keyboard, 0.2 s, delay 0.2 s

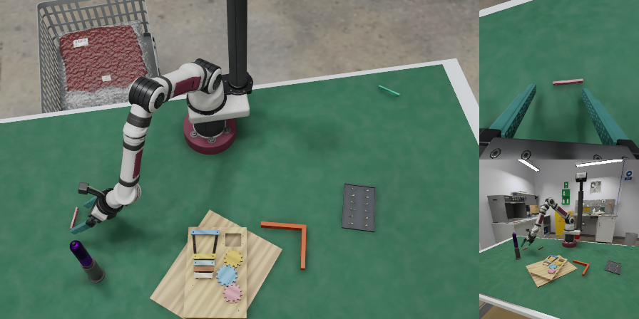R -463 1441 645, -68 73 4, 23 17 96, 80. Camera 1504, -1 87 50, 100 1 0

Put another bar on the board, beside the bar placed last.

> a9 f12 w6 i4 q2 j2
